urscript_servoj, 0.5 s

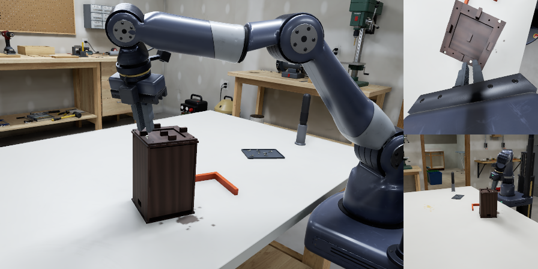R joints -52 53 31 -16 105 119, 460 419 234, 11 -30 -95, -94 -35 0, 12. Torso joints 405. Base. Camera -118 867 436, 64 -71 -29, -73 -68 6
servoj([-0.9128, 0.9310, 0.5358, -0.2838, 1.8377, 2.0781])
rq_move(227)
set_torso([0.405])
set_base([0.000, 0.000, 0.0000])

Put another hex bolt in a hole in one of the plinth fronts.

servoj([-0.7791, 0.7173, 0.8189, -0.1907, 1.6991, 2.0503])
rq_move(196)
